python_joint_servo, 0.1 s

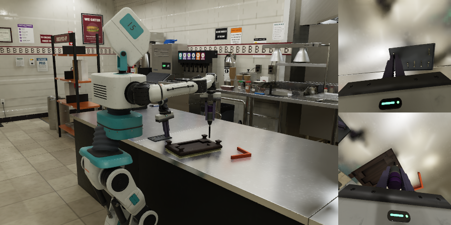R joints 96 17 -92 53 -86 93 -8, 604 -147 183, 0 0 -100, 71 -71 0, 33. L joints 81 38 -100 98 -108 72 -26, 494 165 17, 15 -1 -99, -99 2 -15, 5. Torso joints 330. Base. Camera -668 -1424 588, 58 79 -20, 80 -60 0
right.servo_j([1.668, 0.291, -1.599, 0.933, -1.497, 1.625, -0.144])
right.gripper.move(0.033)
left.servo_j([1.411, 0.657, -1.747, 1.718, -1.883, 1.248, -0.458])
left.gripper.move(0.005)
torso.move(0.330)
base.move(0.000, 0.000, 0.000)

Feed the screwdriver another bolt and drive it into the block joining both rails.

right.servo_j([1.664, 0.291, -1.600, 0.931, -1.497, 1.623, -0.145])
right.gripper.move(0.000)
left.servo_j([1.411, 0.659, -1.747, 1.722, -1.883, 1.249, -0.456])
left.gripper.move(0.008)
